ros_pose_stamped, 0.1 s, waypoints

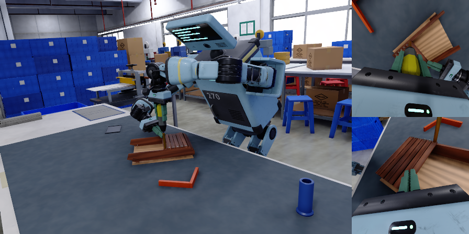R 458 -83 72, -15 86 -49, 98 18 0, 4. L 537 51 208, 0 0 -100, 10 -100 0, 33. Base. Camera 1129 1002 513, -56 -79 -27, -80 59 -8
right_pose: {position: {x: 0.4581, y: -0.0834, z: 0.0720}, orientation: {x: -0.553, y: -0.664, z: -0.323, w: 0.385}}
right_gripper: {position: 0.0037}
left_pose: {position: {x: 0.5371, y: 0.0515, z: 0.2080}, orientation: {x: -0.999, y: -0.048, z: 0.000, w: 0.000}}
left_gripper: {position: 0.0333}
base: {forward: 0.0000, left: 0.0000, turn_left: 0.000}

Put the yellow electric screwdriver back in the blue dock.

right_pose: {position: {x: 0.4585, y: -0.0836, z: 0.0690}, orientation: {x: -0.554, y: -0.666, z: -0.318, w: 0.383}}
right_gripper: {position: 0.0069}
left_pose: {position: {x: 0.5377, y: 0.0527, z: 0.2030}, orientation: {x: -0.999, y: -0.047, z: -0.001, w: 0.001}}
left_gripper: {position: 0.0014}
base: {forward: 0.0000, left: -0.0005, turn_left: 0.000}
